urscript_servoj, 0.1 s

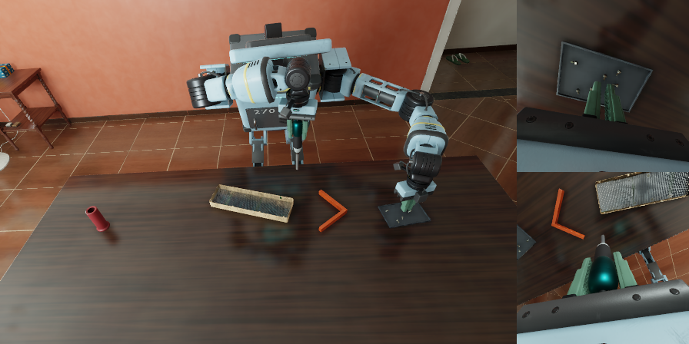R joints 148 2 -83 79 -68 101 96, 459 60 293, 1 0 -100, -27 -96 -1, 34. L joints 113 56 -82 77 -95 89 -147, 583 433 38, -1 0 -100, -21 98 0, 8. Torso joints 315. Base. Camera 1240 -22 887, -72 -5 -69, 0 100 -8
servoj([2.5751, 0.0279, -1.4530, 1.3706, -1.1800, 1.7690, 1.6826]) # right
rq_move(176) # right
servoj([1.9734, 0.9852, -1.4255, 1.3495, -1.6613, 1.5520, -2.5730]) # left
rq_move(236) # left
set_torso([0.315])
set_base([0.000, 0.000, 0.0000])

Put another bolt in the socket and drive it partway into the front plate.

servoj([2.5764, 0.0278, -1.4520, 1.3698, -1.1794, 1.7698, 1.6827]) # right
rq_move(209) # right
servoj([1.9624, 0.9923, -1.4277, 1.3640, -1.6710, 1.5356, -2.5390]) # left
rq_move(234) # left
